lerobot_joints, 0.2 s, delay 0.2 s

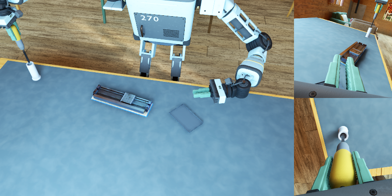R joints 120 91 -79 82 -92 106 -104, 364 -663 290, 0 0 -100, 100 7 0, 34. L joints 31 54 -21 101 -41 54 -90, 456 228 153, 25 -96 -9, -97 -25 1, 12. Torso joints 430. Base. Camera 1236 161 1013, -63 -13 -76, -19 98 -1
{"right_j1.pos": 120.2, "right_j2.pos": 91.3, "right_j3.pos": -79.4, "right_j4.pos": 82.1, "right_j5.pos": -92.4, "right_j6.pos": 106.4, "right_j7.pos": -103.7, "right_grip.pos": 31, "left_j1.pos": 31.4, "left_j2.pos": 54.5, "left_j3.pos": -21.1, "left_j4.pos": 101.0, "left_j5.pos": -40.8, "left_j6.pos": 53.8, "left_j7.pos": -89.9, "left_grip.pos": 11, "t1.pos": 430.2, "forward.pos": 0.0, "left.pos": 0.0, "turn_left.pos": 0.0}

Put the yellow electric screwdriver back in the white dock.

{"right_j1.pos": 115.2, "right_j2.pos": 92.9, "right_j3.pos": -82.6, "right_j4.pos": 83.9, "right_j5.pos": -91.0, "right_j6.pos": 98.4, "right_j7.pos": -103.3, "right_grip.pos": 0, "left_j1.pos": 31.3, "left_j2.pos": 54.5, "left_j3.pos": -21.1, "left_j4.pos": 101.0, "left_j5.pos": -40.8, "left_j6.pos": 53.9, "left_j7.pos": -89.9, "left_grip.pos": 11, "t1.pos": 430.2, "forward.pos": 0.0, "left.pos": 0.1, "turn_left.pos": 0.0}
